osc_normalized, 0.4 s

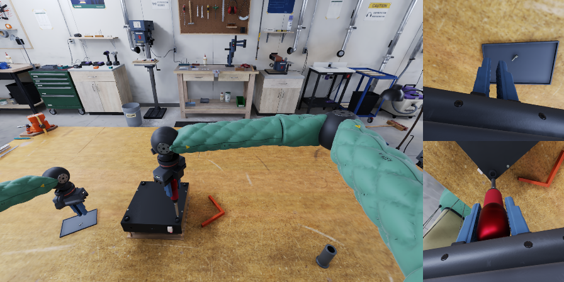R 614 145 1070, 0 0 -100, 87 -50 0, 35. L 673 597 848, -6 -16 -98, -17 97 -15, 11. Camera 153 7 1577, 84 0 -54, 1 -100 0

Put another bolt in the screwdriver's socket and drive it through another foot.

[0.002, 0.000, -0.059, 0.000, 0.000, 0.000, 0.55, 0.004, 0.160, -0.314, 0.209, -0.092, -0.211, 0.81]
